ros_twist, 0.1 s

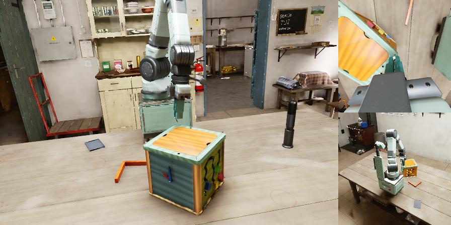R 312 14 237, 3 -12 -99, -99 -16 -1, 6. Camera 1130 -139 536, -94 14 -33, 16 98 -6

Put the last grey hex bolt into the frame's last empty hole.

twist: {linear: {x: 0.004, y: 0.001, z: -0.020}, angular: {x: 0.00, y: 0.00, z: 0.00}}
gripper: {position: 0.000}
